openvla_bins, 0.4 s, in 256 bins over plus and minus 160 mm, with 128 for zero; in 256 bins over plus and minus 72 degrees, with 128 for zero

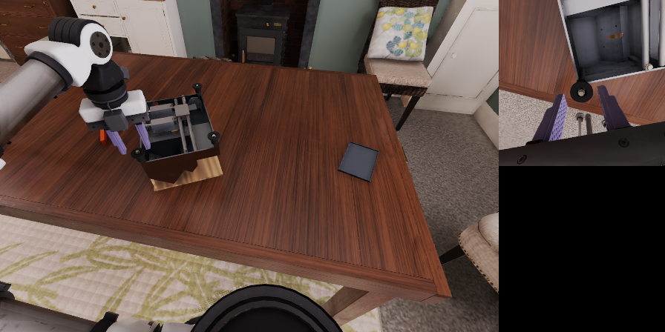R -265 -47 533, 0 67 74, 95 -24 21, 42. Base. Head 11 48. Camera 538, 0 -67 -74

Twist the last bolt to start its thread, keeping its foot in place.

128 130 130 128 128 128 98 128 128 128 128 128
